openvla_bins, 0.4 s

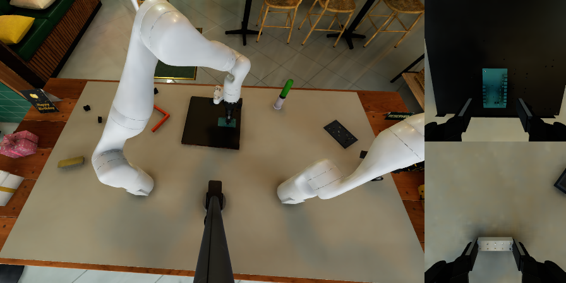R 721 135 804, 1 45 89, 48 -78 39, 56. L 82 -132 873, 0 45 90, 10 -89 44, 69. Camera 805, 0 -45 -89

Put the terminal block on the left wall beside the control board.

118 104 114 128 123 118 138 85 114 130 128 126 125 146
